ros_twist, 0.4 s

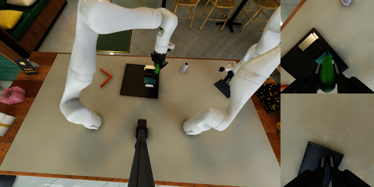R 430 -642 29, 0 -1 -100, 82 -57 0, 11. L 434 -90 185, 0 -1 -100, -70 -72 1, 31. Camera -98 3 805, 45 2 -89, 5 -100 0

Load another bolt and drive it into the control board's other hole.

right_twist: {linear: {x: -0.003, y: -0.007, z: 0.000}, angular: {x: 0.00, y: 0.00, z: 0.00}}
right_gripper: {position: 0.010}
left_twist: {linear: {x: 0.000, y: 0.000, z: 0.000}, angular: {x: 0.00, y: 0.00, z: 0.00}}
left_gripper: {position: 0.022}
